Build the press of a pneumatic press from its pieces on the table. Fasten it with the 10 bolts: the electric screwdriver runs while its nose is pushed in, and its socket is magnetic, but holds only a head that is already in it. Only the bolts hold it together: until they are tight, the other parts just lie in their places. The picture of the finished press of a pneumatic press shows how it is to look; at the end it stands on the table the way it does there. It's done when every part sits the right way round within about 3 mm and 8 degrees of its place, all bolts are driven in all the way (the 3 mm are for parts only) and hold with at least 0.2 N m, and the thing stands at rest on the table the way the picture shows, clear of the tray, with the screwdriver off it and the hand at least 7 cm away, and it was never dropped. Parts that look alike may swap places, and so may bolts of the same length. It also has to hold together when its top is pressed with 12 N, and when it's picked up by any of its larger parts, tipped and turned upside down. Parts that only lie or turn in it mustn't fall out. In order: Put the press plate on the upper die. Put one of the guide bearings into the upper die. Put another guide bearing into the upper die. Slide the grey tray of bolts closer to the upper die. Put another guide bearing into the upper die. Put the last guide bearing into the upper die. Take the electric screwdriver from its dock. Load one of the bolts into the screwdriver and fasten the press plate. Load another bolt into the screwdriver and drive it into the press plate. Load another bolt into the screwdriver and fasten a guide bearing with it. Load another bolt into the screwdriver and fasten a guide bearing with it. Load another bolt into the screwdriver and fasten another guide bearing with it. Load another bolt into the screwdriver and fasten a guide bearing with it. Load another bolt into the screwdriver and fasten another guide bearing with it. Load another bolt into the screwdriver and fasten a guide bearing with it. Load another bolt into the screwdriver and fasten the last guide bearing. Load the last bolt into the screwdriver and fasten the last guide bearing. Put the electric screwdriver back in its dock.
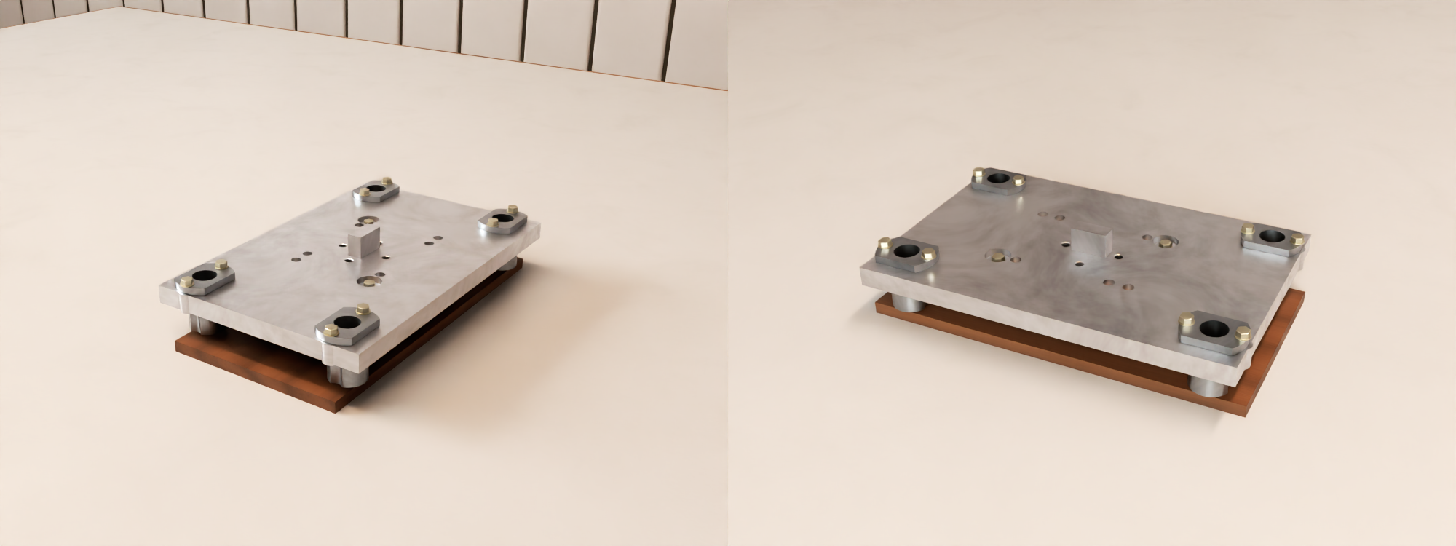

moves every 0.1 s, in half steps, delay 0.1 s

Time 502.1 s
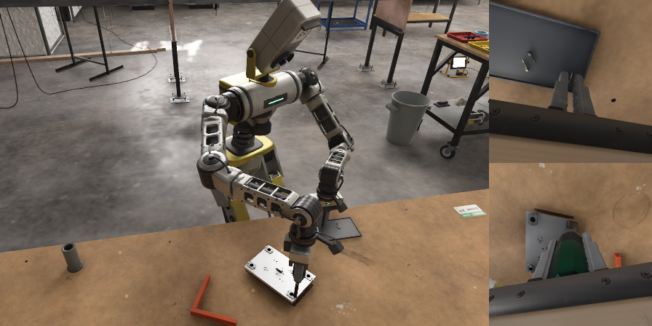C535 R542697411503600499472500404035e483646455 L574729491500600496402500478009e599686559

hold
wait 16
R498506501 L500498500
R498494501 L499486498
R498482501 L500472497500500500503
R498476501 L498464494497500500500
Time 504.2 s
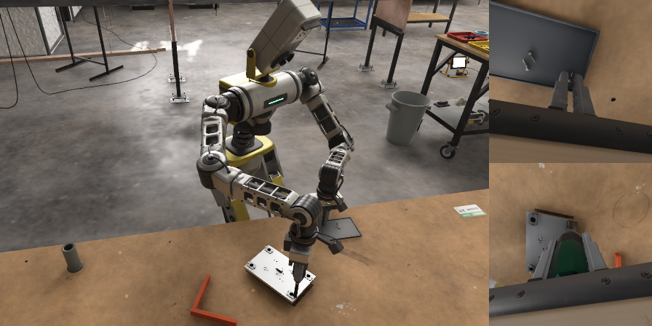C535 R542697411503600499472500404035e483645455 L574727490500600496402500478009e599685558

R498466501 L495464494496500498500
R500474500 L494472492496500498500
R502482499 L496486493
L498500494497498500500
L499508498499498498505
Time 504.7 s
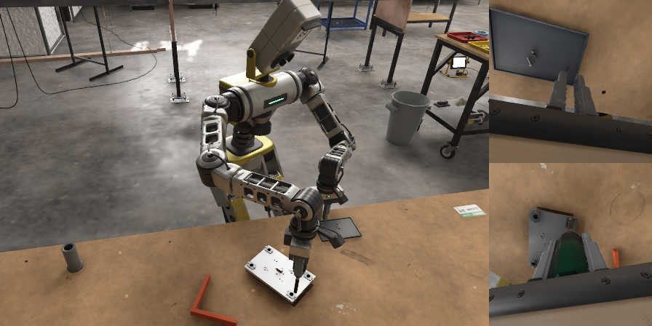C535 R542691411503600499472500404035e483643455 L573720488501600494402500478012e599683557

L500512500
L500512500
L500508500500502500497
hold
hold
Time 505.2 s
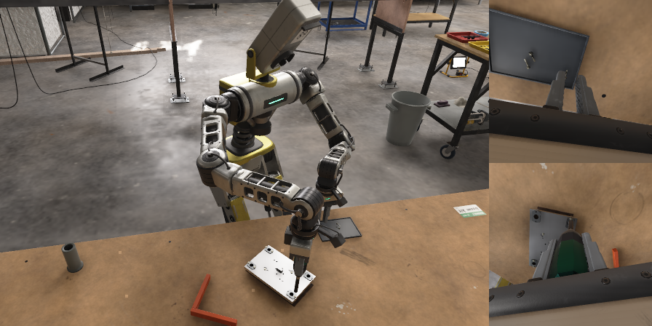C535 R542691411503600499472500404035e483643455 L573722488502600493402500478014e598684557

hold
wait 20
L501502502500500500495
L506516500498504501500
L508528501498506501500
L508530501500506500500
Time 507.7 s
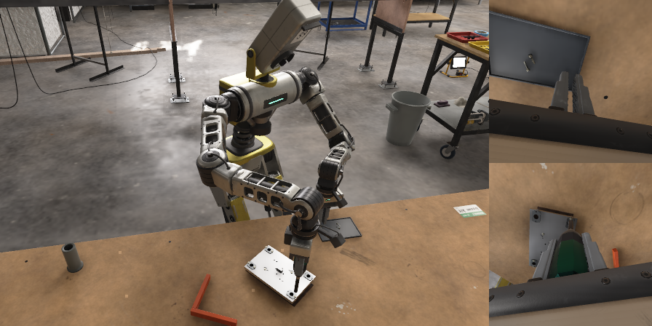C535 R542691411503600499472500404035e483643455 L574725488501600493402500480008e599685558

L504524499
L502520499
L500514500
hold
L500502500
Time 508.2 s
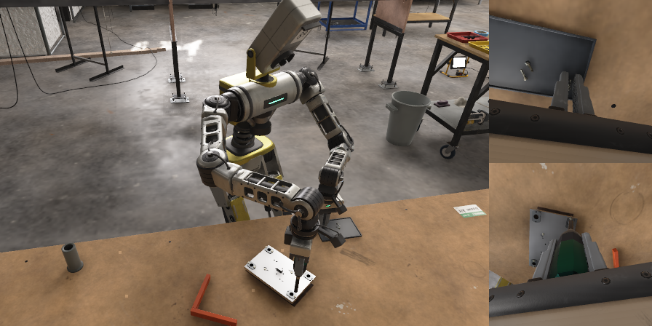C535 R542691411503600499472500404035e483643455 L574730488501600493402500482008e598686559

L500500500500500500503
L500500500500500500503
L500500500500500500496
hold
hold
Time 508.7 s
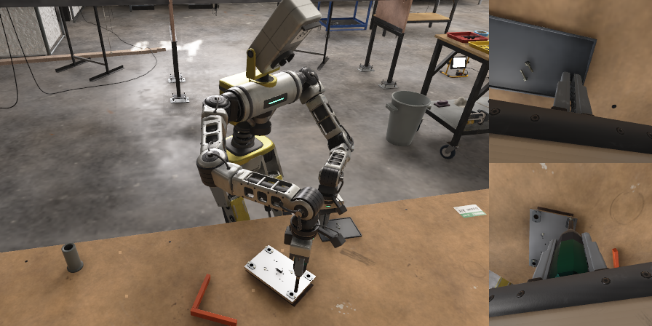C535 R542691411503600499472500404035e483643455 L574730488501600493402500482005e598686559

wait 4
L500500503
L500500506
L499500508
L499500508
L500502506
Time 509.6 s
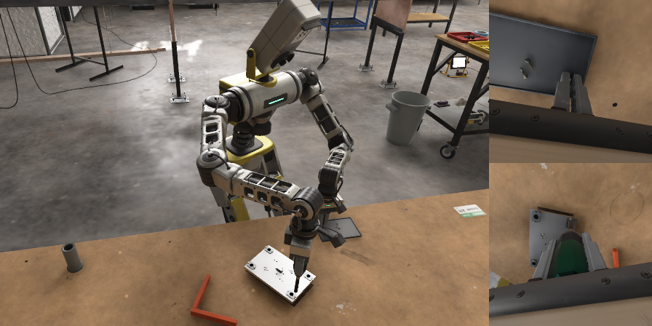C535 R542691411503600499472500404035e483643455 L574730489501600493402500482005e599686560

L500506503
hold
L500506500500500500495
hold
hold
hold
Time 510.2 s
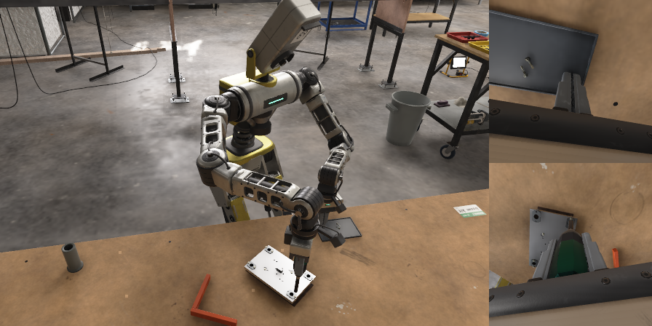C535 R542691411503600499472500404035e483643455 L574730489501600493402500482002e599686560

hold
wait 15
L498498501
L500484500500502500500
L499472498496510498500
L496468495492522497500
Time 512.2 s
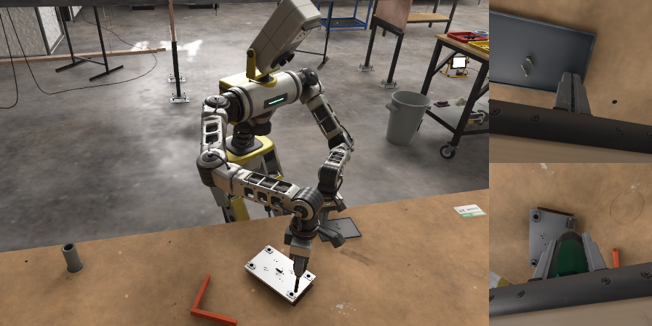C535 R542691411503600499472500404035e483643455 L574728489501600492401500483002e599686560

L491478492486536493500
L485486489479554491500
L482492489474564488500
L482492489473566487500
L481492487474564482500
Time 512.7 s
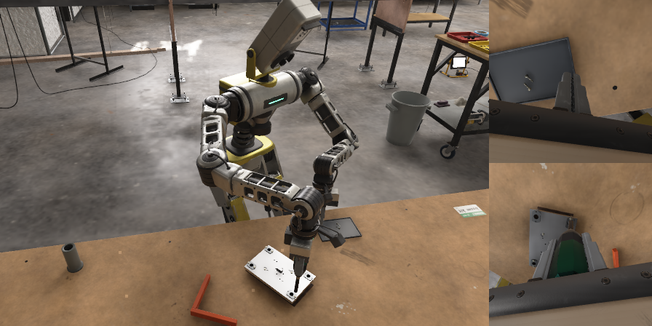C535 R542691411503600499472500404035e483643455 L570723487502596472406511532002e605684564

L483490486473564478500
L481490487472564477500e527484513
L481490487472562474500
L481490487474560470500
L481490487473558465500
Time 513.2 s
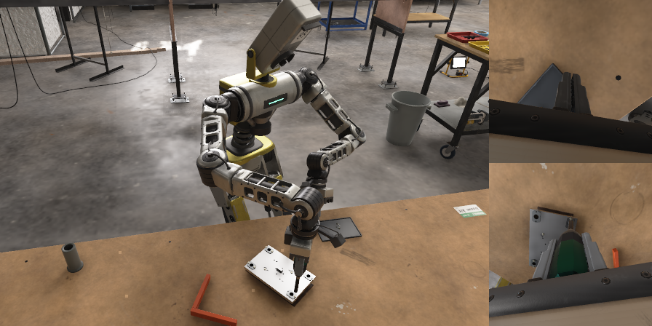C535 R542691411503600499472500404035e483643455 L565721483500586448444543571002e611681567

L484490487472556464500
L482490489472554461500
L482488489472550458500
L481488490471548457500
L482486489471546454500
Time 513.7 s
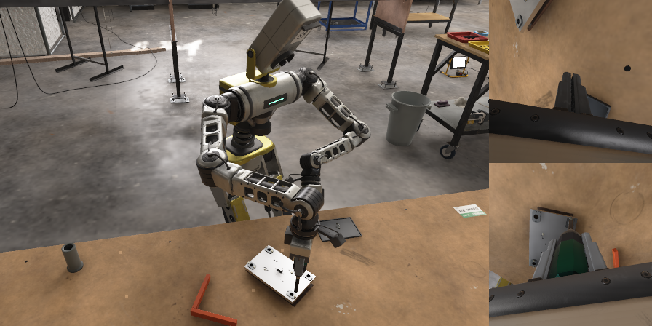C535 R542691411503600499472500404035e483643455 L561718480498569428503572569002e615677568

L482488489471544451500
L482488489471542448500
L481486490472540445500
L482486492470536444500e499484483
L482488492469532442500
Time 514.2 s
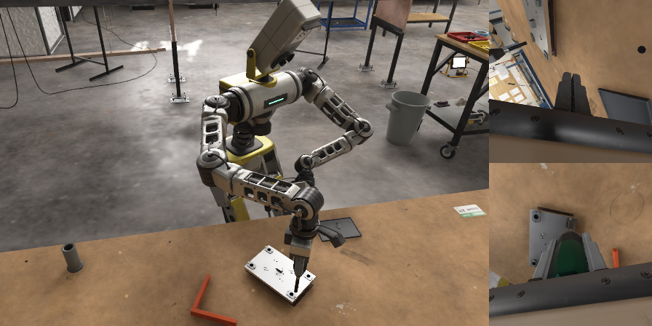C535 R542691411503600499472500404035e483643455 L556714477497548413561570537002e616673565

L482488492471528441500
L482486492472526440500
L482486492472522440500
L482486492471518441500
L486488493474514448500
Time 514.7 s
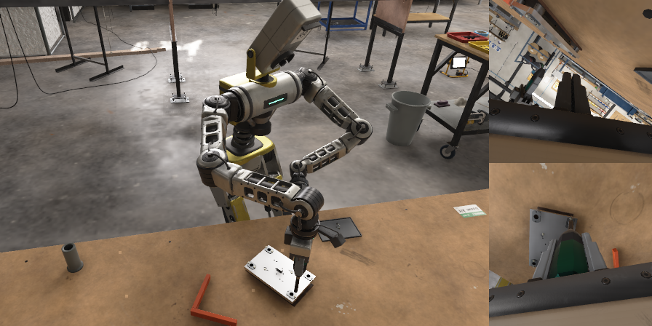C535 R542691411503600499472500404035e483643455 L551711475496527404593535506002e614671561

L489490496479510460500e489490481
L492494497485508470500
L495496497490506479500
L496496498493504485500
L496498501495502488500
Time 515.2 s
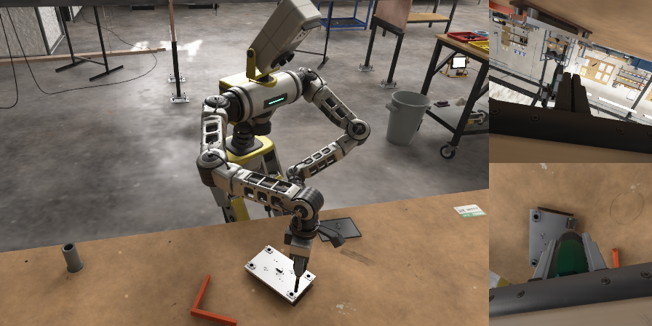C535 R542691411503600499472500404035e483643455 L549709474494513401600504494002e610670556

L497498500496502493500
hold
L500500500500500500500
hold
hold
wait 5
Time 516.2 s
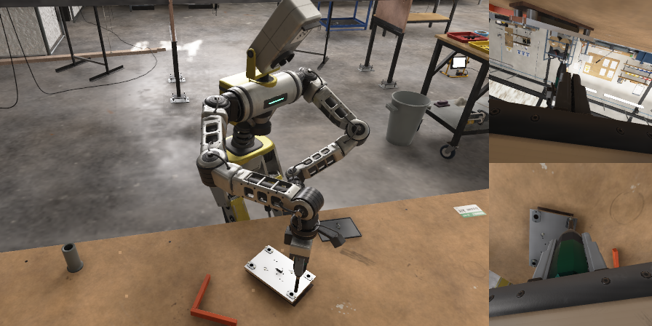C535 R542691411503600499472500404035e483643455 L548709474494512401600500494002e610670555

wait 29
R500496506
R501490523
R505484546
R509478572
R507472591500500500500
R506468600e470492499
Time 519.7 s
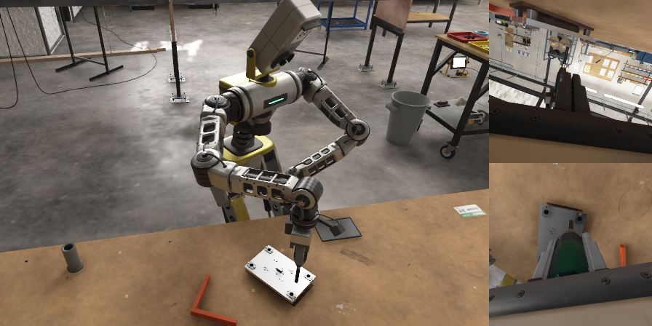C535 R543688420503600499472500404035e479644455 L548709474494512401600500494002e610670555

R510466602
R510468602
R512466603
R512468603
R513468602
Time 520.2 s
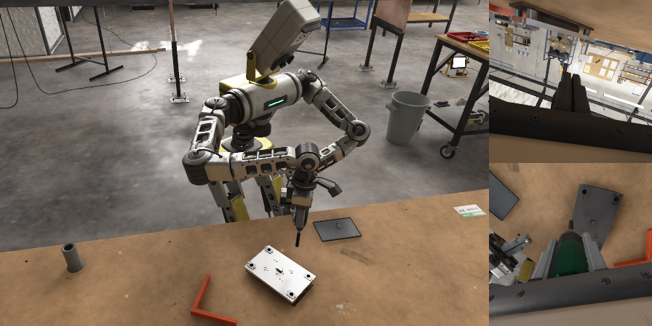C535 R546680450503600499471500404035e475642455 L548709474494512401600500494002e610670555

R511468599e520472499
R509472590e518464500
R508486567
R505504543
R503512521
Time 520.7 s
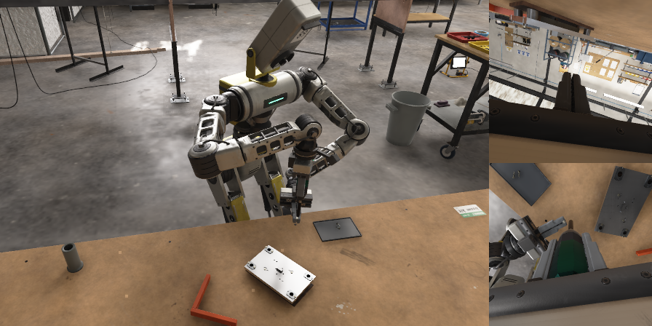C535 R548674471503600499471500404035e479637455 L548709474494511401600500494002e610669555

R502514511
R501514504
R501512502
hold
hold
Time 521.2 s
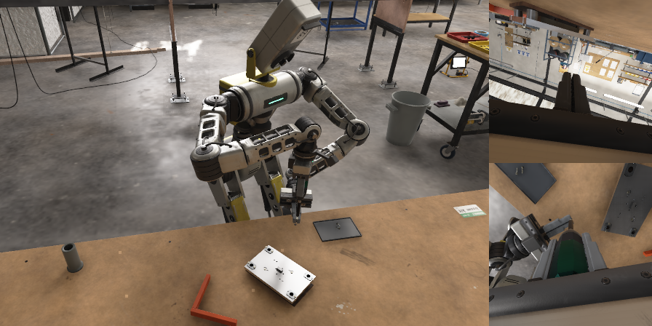C535 R549678474503600499471500404035e480639455 L548709474494512401600500494002e610669555

hold
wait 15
R497502500
R497504500
R498504501
R500504500
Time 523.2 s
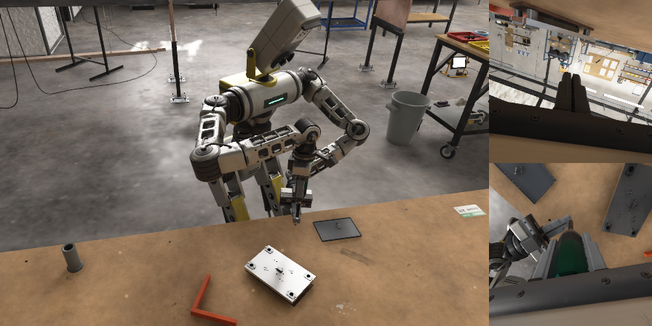C535 R549679474503600499471500404035e479639455 L548709474494512401600500494002e610669555

R500504500
R500506500
R500508500
R500510500
R500512500 L500496500
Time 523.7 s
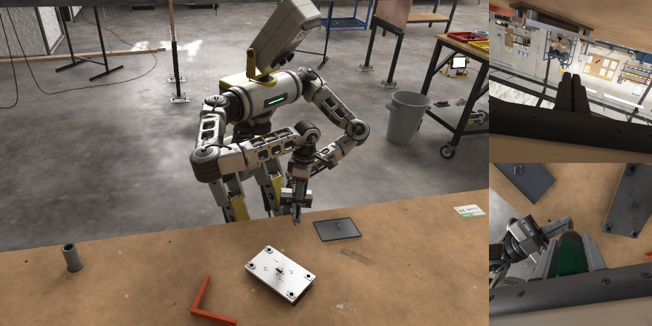C535 R549681474503600500472500404035e479640455 L549709474494512401600500494002e610669555

R500512500
hold
hold
hold
hold
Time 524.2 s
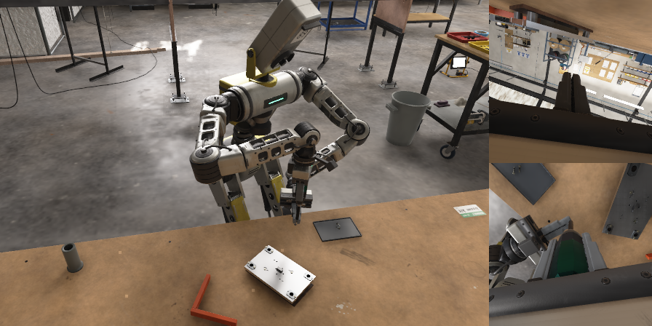C535 R549682474503600499472500404035e479641455 L549710474494513401600500494002e610669555

R498500501
R498496501
R498496501
R498498501
hold
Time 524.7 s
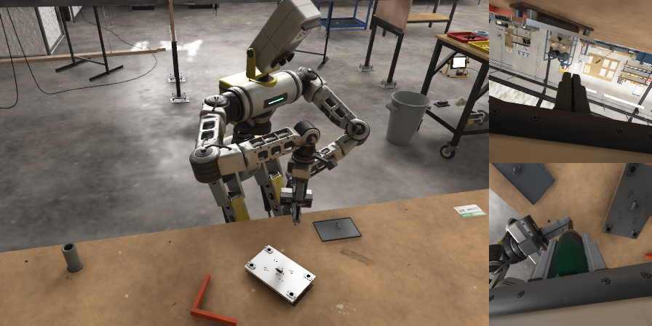C535 R549681474503600499472500404035e479640455 L548709474494512401600500494002e610669555

hold
hold
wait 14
L500500500500500500514
L500500500500500500512
hold
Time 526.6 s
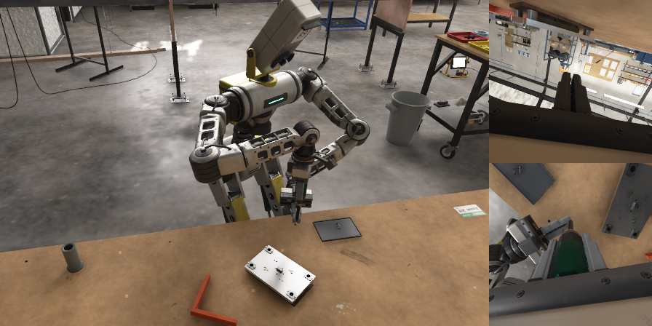C535 R548681474503600499472500404035e479640455 L549709474494512401600500494016e610669555

R503496500
R502492496
R500482487
R499474480
R499472480
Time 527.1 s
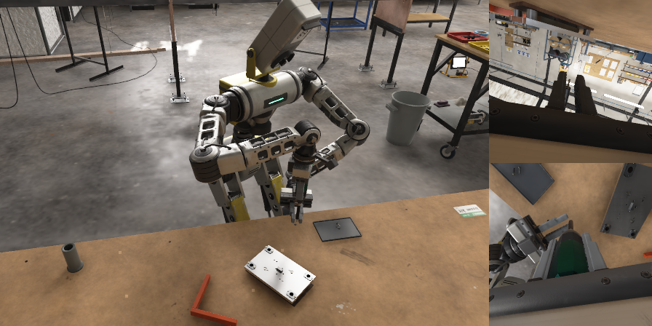C535 R548678472503600499472500404035e479639455 L549709474494512401600500494014e610669555

R499476483
R500482487
R499488490
hold
hold
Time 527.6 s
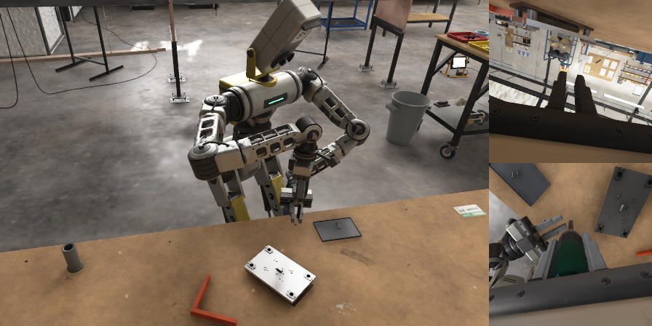C535 R548675469503600499471500404035e478638455 L548709474494512401600500494014e610669555

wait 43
R499498496 L503500500501498504500
R496502480 L507502502506496516500
R493506458 L514504504512492529500
R488512437 L520506504519488547500
R483516422 L524506506525484560500
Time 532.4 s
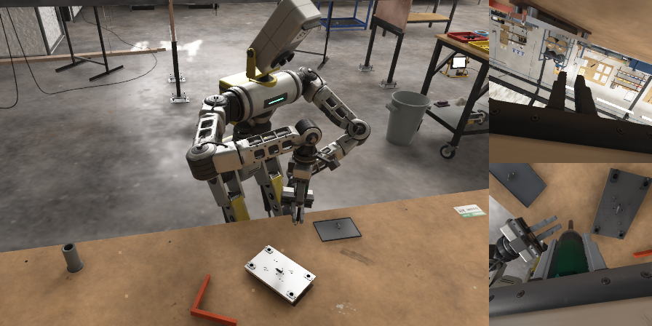C535 R547676464503600499471500404035e477638455 L550710474495516401599512497014e611670557

R481518413 L526508509526480564500
R483520409e483500501 L528508511526478564503e521504527
R483520409 L529508509526476564500
R483518409 L528506508526472564500
R481518411 L526508509526468562496
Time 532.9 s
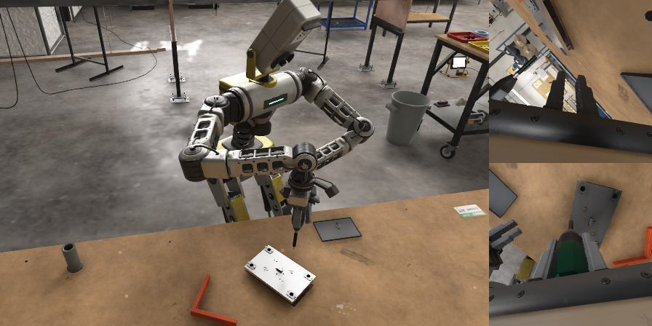C535 R542682439503600500472501404035e472640455 L558712476498539408570566527017e617673567

R483520415 L525508510525466560495
R485518421 L526508509524464559500
R488516434 L528508511525462557500e505504515
R492514454 L528506511526458554500
R495516470 L528506511524454553500
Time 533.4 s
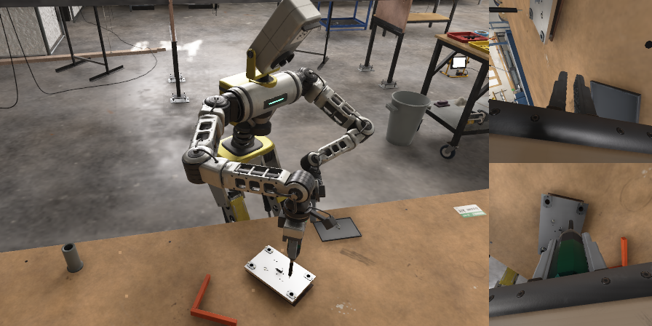C535 R538687418503600500471500404035e475641455 L565714479499560420513580559012e619675571

R500516484 L528508511524452550500
R499514493 L528506511523450549500
R500512497 L526506512523448546500
R499508498 L526506512525446545503
R500504500 L528506511522444541500e490508495
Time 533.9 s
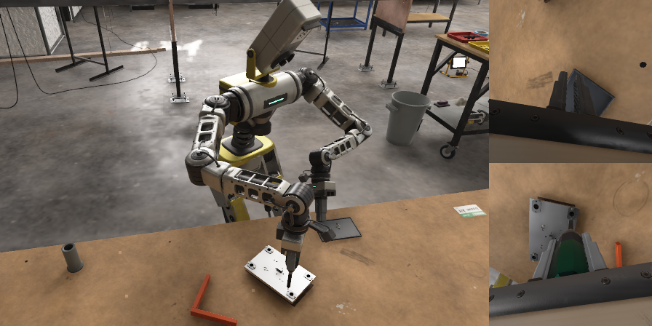C535 R537692415503600499472500404035e476643455 L572716482502577436449556566012e617679573

L527504513523442539495
L527504513523440536500
L526504512523438533500
L528504511523436530500
L527504513522434526500
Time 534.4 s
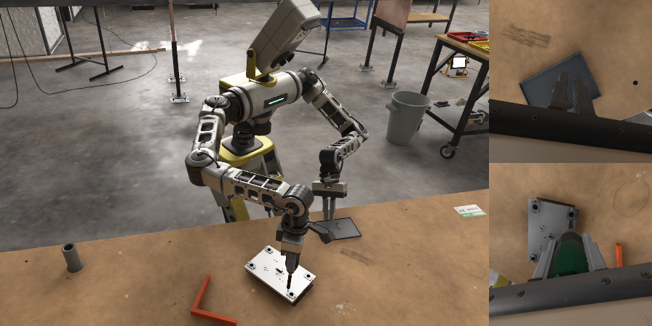C535 R537692415503600499471500404035e475643455 L579717485503590456407519532010e613682570

L527504513521434524500
L527504513521432522500
L526504512521432519500
L526504512520432514500
L526502512520434512500
